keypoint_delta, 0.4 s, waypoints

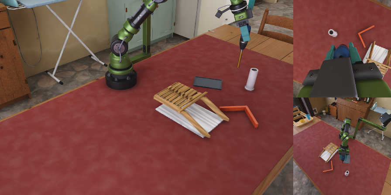R 447 463 1129, 40 91 -11, -23 -1 -97, 40. Camera 771, 0 58 82, 100 -1 0

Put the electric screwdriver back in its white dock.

R582530540508492474531493551
